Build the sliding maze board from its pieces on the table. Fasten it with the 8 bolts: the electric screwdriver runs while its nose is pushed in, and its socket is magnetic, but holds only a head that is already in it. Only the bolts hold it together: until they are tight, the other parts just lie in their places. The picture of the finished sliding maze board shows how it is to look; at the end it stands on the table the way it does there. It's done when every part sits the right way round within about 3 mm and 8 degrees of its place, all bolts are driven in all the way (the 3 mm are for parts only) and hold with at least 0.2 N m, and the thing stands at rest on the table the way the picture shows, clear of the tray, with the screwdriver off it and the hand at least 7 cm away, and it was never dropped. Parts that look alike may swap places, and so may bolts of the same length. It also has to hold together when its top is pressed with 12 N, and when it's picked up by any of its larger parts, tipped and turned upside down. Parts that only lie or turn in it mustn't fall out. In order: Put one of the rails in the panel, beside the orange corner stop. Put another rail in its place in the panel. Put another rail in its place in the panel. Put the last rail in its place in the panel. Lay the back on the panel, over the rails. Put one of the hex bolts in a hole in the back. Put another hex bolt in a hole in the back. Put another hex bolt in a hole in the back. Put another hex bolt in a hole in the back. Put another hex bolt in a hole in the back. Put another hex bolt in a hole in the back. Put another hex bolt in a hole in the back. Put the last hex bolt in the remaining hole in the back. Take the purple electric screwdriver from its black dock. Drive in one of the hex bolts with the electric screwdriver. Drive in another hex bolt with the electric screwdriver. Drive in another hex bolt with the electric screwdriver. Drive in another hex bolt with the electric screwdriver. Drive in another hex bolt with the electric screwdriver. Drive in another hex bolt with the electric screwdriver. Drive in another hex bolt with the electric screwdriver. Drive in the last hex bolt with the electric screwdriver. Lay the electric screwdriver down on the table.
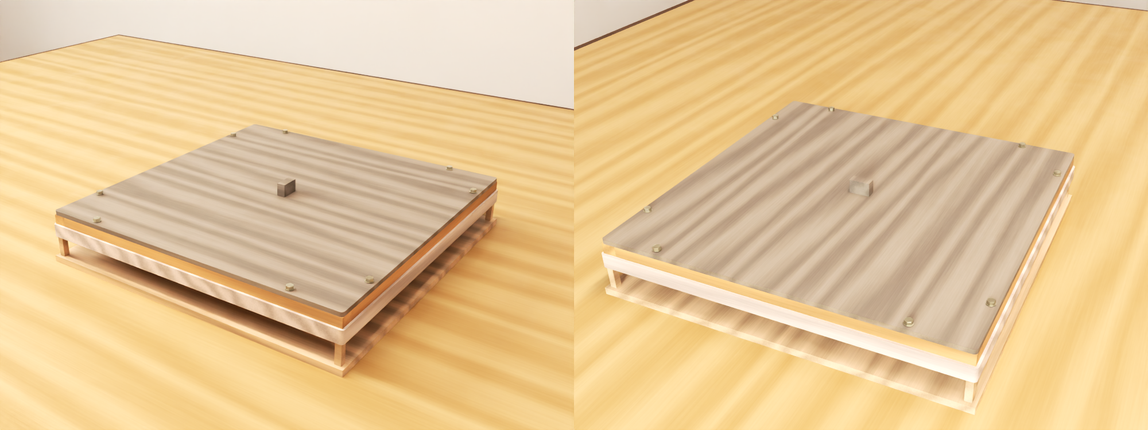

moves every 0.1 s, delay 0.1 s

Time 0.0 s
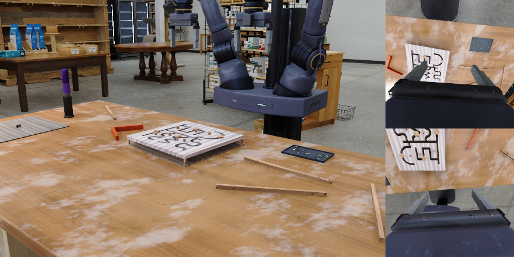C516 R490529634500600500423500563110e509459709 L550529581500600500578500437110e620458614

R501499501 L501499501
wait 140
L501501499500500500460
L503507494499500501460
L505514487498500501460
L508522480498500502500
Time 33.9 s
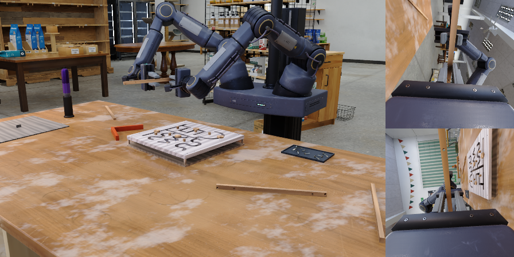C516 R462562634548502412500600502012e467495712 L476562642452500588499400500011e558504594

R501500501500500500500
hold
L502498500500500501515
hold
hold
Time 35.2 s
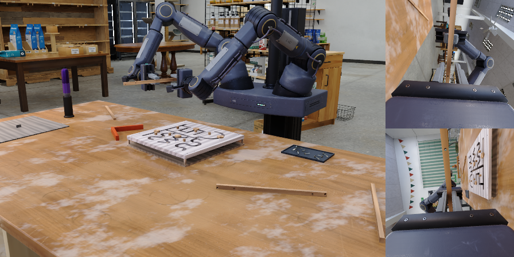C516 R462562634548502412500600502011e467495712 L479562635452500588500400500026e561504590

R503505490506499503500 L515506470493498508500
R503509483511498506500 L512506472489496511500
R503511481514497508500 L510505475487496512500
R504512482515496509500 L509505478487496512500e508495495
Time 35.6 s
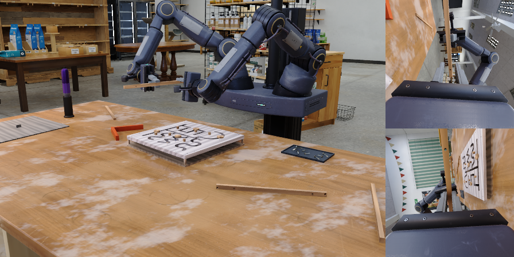C516 R463566627550518415492598516011e469492706 L484564622447506585514402515026e566503586

R504512483515496510500 L507505481487497512500
R503512484515497510500 L507506482487497512500
R503510485515497510500 L507506481487497512500
R503509486515497511500 L506506482487497512500
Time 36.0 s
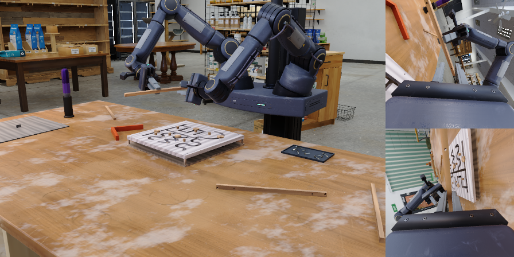C516 R464571620550543425477590536011e473486698 L487567614442512580530411535026e570501583

R503510487515497511500 L506507482487497512500
R503510487515497511500 L506507482487497511500
R502509487515497510500 L505506482486497511500
R502509487514496511500 L504505482486497511500
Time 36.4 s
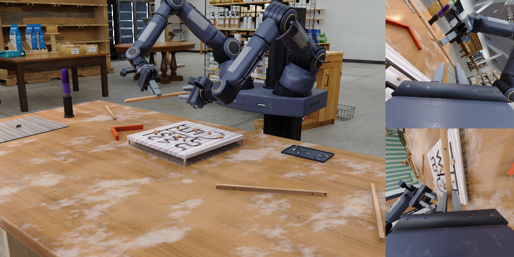C516 R465576614544566440461575554011e478482689 L489570606435517574543427554026e574500581

R502509488514496511500 L505505483486498511500
R501509488514497511500 L506506482486498511500
R501508488514497512500 L506506483486498511500
R501508488514496512500 L506506482486497511500
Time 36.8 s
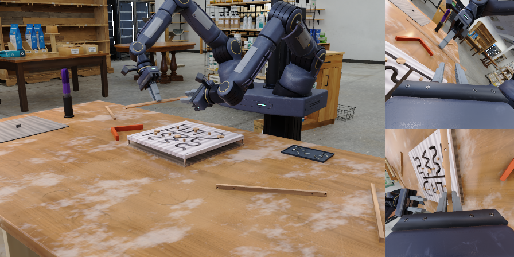C516 R465580609535584458447555565011e485480678 L491573598430521568551448568026e578500578

R501509488514497512500 L505505481486498510500
R501510489514497512500 L505506480485498510500e505502497
R501510488513496512500 L506506480485498510500
R501510487513496512500 L507507479485498510500
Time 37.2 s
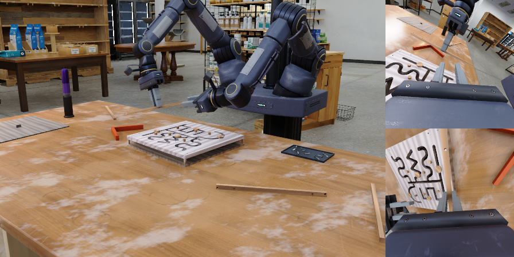C516 R465585603520595478436530571011e493481664 L493576589424524561555473579026e581501576

R501511487513497513500 L506508478486498509500
R501514487512497513500 L506508478486498508500
R500518488510497511500 L506506481489499507500
R499520491507498508500 L504504487493500505500
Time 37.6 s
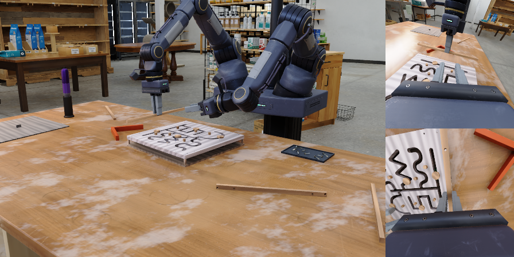C516 R465591597503600496429505571011e503487650 L496580579420525554555496583026e585503573

R499519496504499504500 L502502495
R500514499 L501499500499499500500
R499507501
R500501501 L500499501500500500500
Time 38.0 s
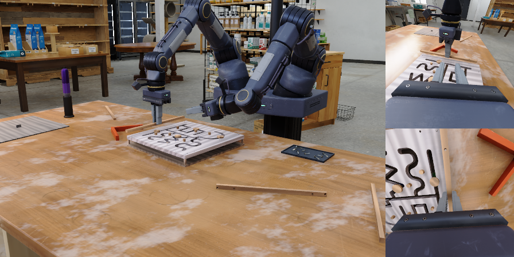C516 R465598596500600500429500570011e504492645 L496580578419526553554499584026e585503573

hold
R501499501
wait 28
R501501501
R502503501500500501500
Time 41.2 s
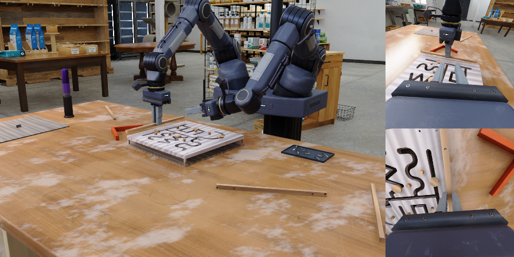C516 R465598596500600500429500570011e504492645 L496580578419526553555499584026e585504573

R503504502
R503503501500500501500
R502503501e504503495
R502502501
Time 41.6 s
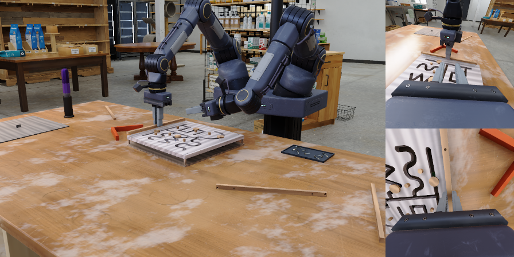C516 R466600596498600500429499570011e505492644 L496580578419526553555499584026e585504573

hold
R501500500
R501501500
R501502501
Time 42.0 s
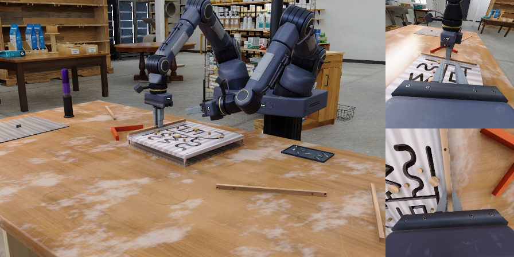C516 R466600596498600500429499570011e505492644 L496580578419526553555499584026e585504573

R501502501
hold
hold
hold
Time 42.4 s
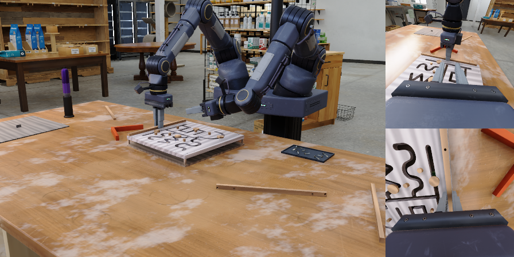C516 R466601596498600500429499570011e505493643 L496580578419526553555499584026e585504572

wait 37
R500500500500500500500
hold
hold
hold
hold
hold
hold
hold
hold
hold
hold
hold
hold
hold
hold
hold
R500500500500500500514
R500500500500500500510
hold
hold
hold
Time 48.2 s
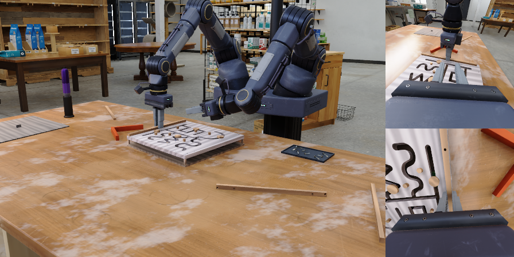C516 R466601596498600500429499570022e505493643 L496580578419526553555499584026e585504572

hold
hold
R501493502
R501485503
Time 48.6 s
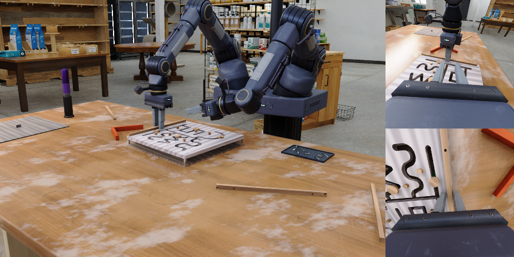C516 R466601596498600500429499570021e505492644 L496580578419526553555499584026e585504572

R501475506
R502469511500501500500
R503467517500502500500
R504471521500503499500
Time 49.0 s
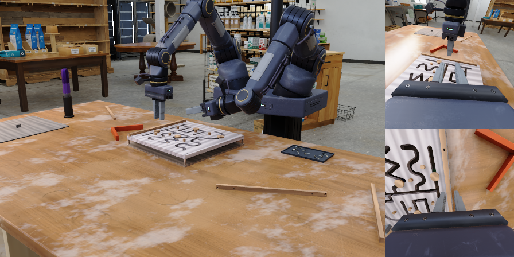C516 R467590599498600500429499571021e508483650 L496580578419526553555499584026e585504572

R504476522500503499500
R504480520500502500500
R503484516500501500500
R502488512
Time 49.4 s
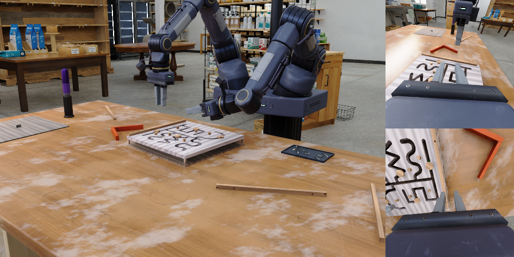C516 R468580608499600500432499573021e510475658 L496580578419526553555499584026e585504572

R502493508
R501497503500501500500
hold
R500500501500500500500
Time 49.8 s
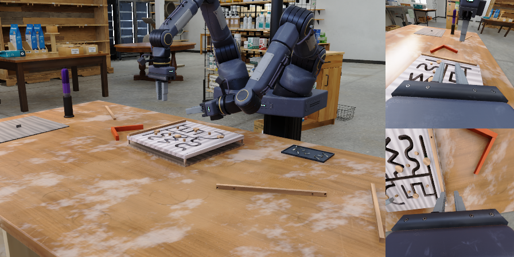C516 R468577610499600500432500574021e510473660 L496580578419526553555499584026e585504572

hold
B500503500
B500513500
B500527500
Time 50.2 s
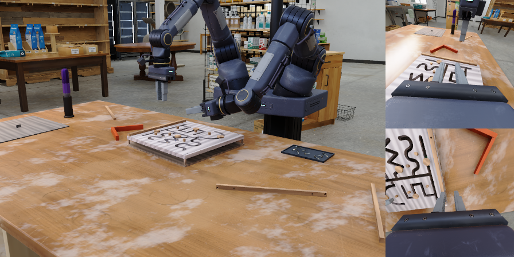C516 R469578610499600500432500574021e512473658 L496580577419526553555499584026e587504571

B501540500
B501548500
B501555500
B500559500
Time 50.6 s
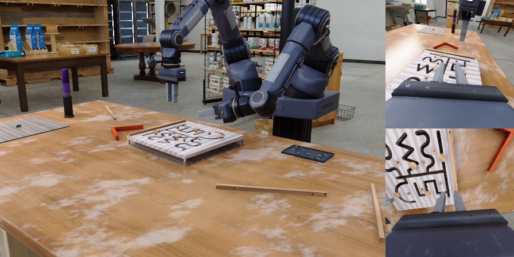C516 R483578598499600500432500574021e528473645 L511580565419526553555499584026e603504558

B500560500
B501557500
B501550500
B500539500
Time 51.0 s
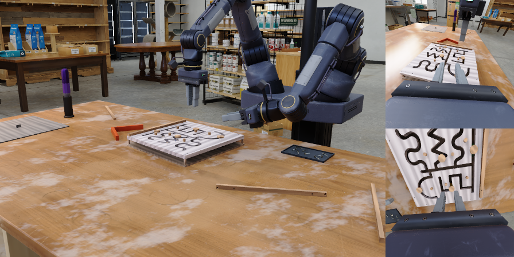C516 R503577581499600500432499574021e547473629 L531580549419525553555499584026e621504542

B500527500
B500514500
hold
hold
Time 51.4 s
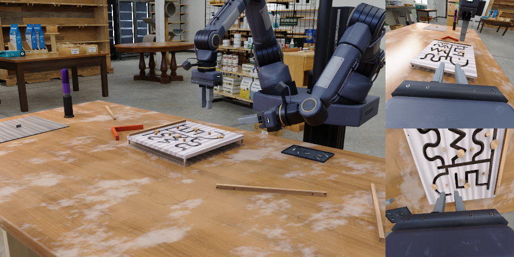C516 R511577575499600500432499574021e552473625 L538580542419525553555499584026e627504538

hold
hold
hold
hold
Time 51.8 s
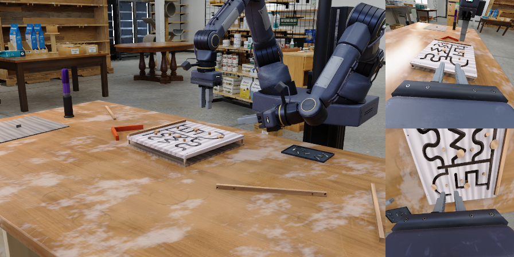C516 R510578575499600500432500574021e552473625 L538580543419526553555499584026e627504538

hold
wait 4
L504500495498500498500
L509501487496500495500
L515502478494500492500
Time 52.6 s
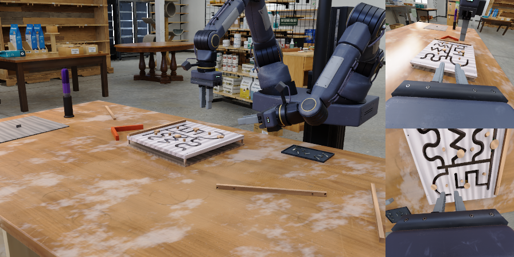C516 R510578575499600500432500574021e552473625 L539581541420528552555500584026e628502538

L519502472492500489500
L520503470490500487500
L521504471489500486500
L521505472488501485500
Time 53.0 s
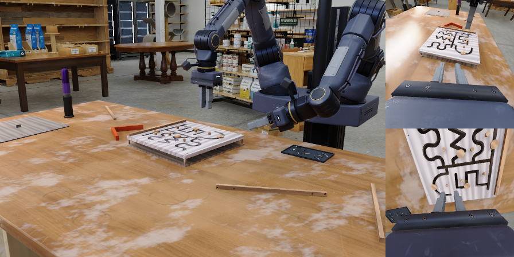C516 R510578575499600500432500574021e552473625 L547582528426548547555501584026e628497541

L520506475489501485500
L520505474489500486500
L520504474489500486500
L519504475489501485500
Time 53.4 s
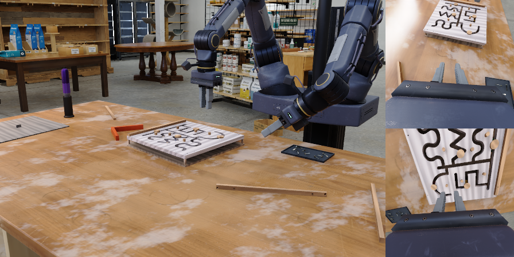C516 R510578575499600500432500574021e552473625 L556585516440570538556503583026e625493545

L519504475489501485500
L519503475489500485500
L519502476489500485500
L519502476489501486500
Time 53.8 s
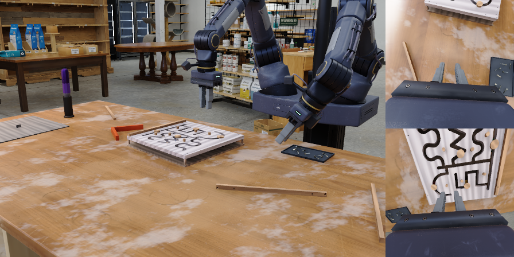C516 R510578575499600500432500574021e552473625 L564587505458587526557503582026e620492549

L520502475489501486500
L519502476489501485500e483508507
L519501475489501485500
L519501475489501485500
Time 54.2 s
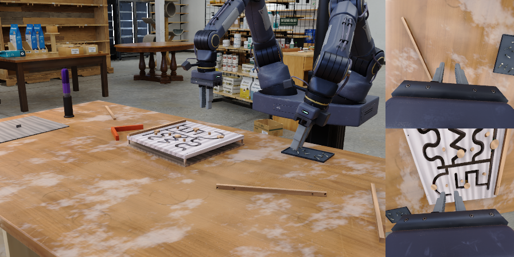C516 R510578575499600500432500574021e552473625 L573588494479597511559504580026e614495551

L521500474489500485500
L521500474490501485500
L521500472490501485500
L521500471489501485500
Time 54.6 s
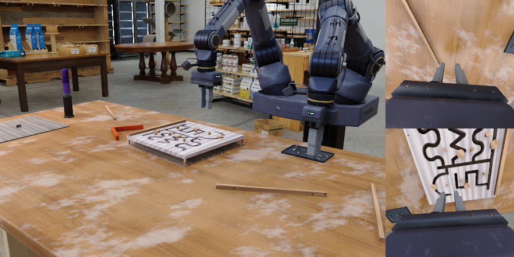C516 R510578575499600500432500574021e552473625 L582588482502600496561502579026e609501552

L522500472489501486500
L523500471490500486500
L523500470491500487500
L519500474492501489500
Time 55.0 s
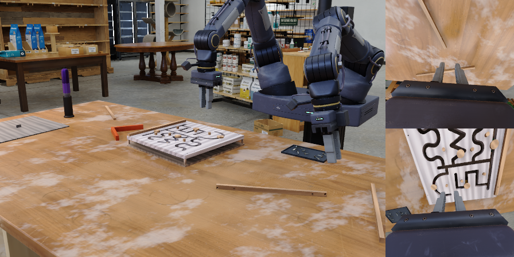C516 R510578575499600500432500574021e552473625 L591588468523595481562501579026e606510549

L517499478494501491500
L511499486496500495500
hold
hold
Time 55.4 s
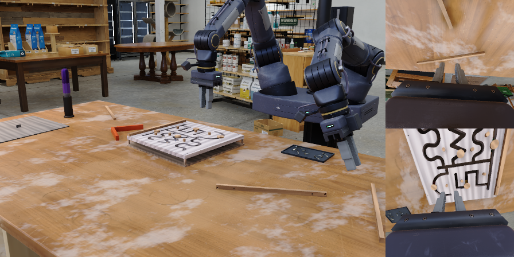C516 R510578575499600500432500574021e552473625 L597588460533591474562500578026e606516547

hold
hold
hold
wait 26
L502500501501502500500
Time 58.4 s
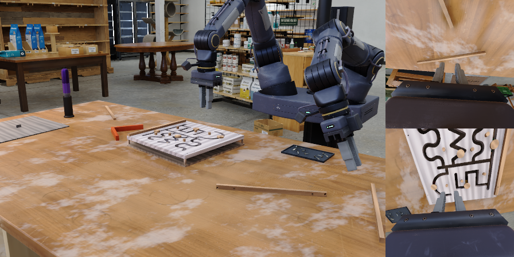C516 R510578575499600500432500574021e552473625 L597588460533591474562500578026e606515547

L506503502504507500500
L511506503507513500500
L512507503509515501500
L511506503509516501500
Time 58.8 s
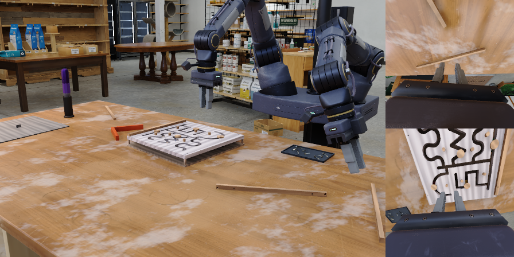C516 R510578575499600500432500574021e552473625 L601591461529593477574493567026e609513545

L509505503508516501500
L508505504508516501500
L507505504508516502500
L508504503507516502500e509499494
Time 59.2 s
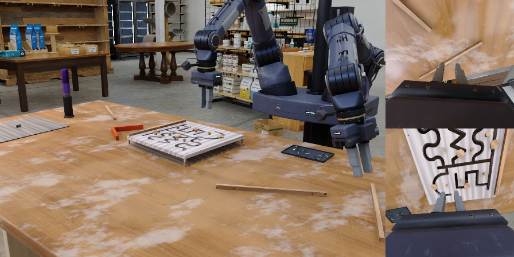C516 R510578575499600500432500574021e552473625 L604594462522596483588488545026e614510543

L508504503507516502500
L507505503507517502500
L507505503506517502500
L507506503506516503500
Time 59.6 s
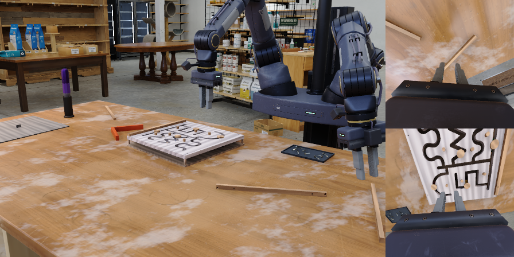C516 R510578575499600500432500574021e552474625 L607596463515598488597487520026e618509540

L508506503506516503500
L507505502505517503500
L506506503505517503500
L506507503505516504500
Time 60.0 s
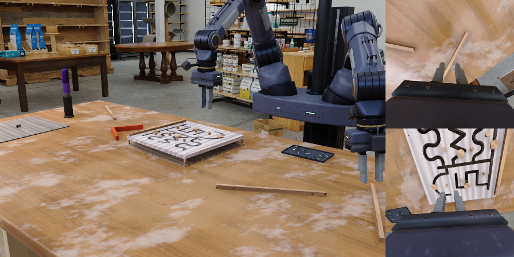C516 R510578575499600500432500574021e552474625 L610599463508599494599491494026e624509537

L506508503505517504500
L507510503504516504500
L506513503503513503500
L504516503502510503500
